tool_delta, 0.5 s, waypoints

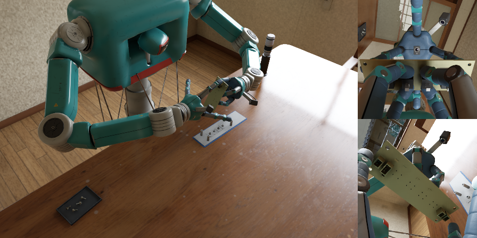R 106 602 758, 70 17 70, -30 95 7, 126, tips 0 -73 123, 94 0 111, 0 73 123, -96 0 108. L 131 607 783, -70 -17 -69, 67 -49 -56, 16, tips 0 14 122, 15 0 122, 0 -15 122, -16 0 122. Base. Camera 816, 0 67 74, 100 -1 0

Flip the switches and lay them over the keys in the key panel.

R501500510t500501500i503500497m500498500r500500501 L500500501500500500485t500486493i482502490m499520488r519502489 B500500500
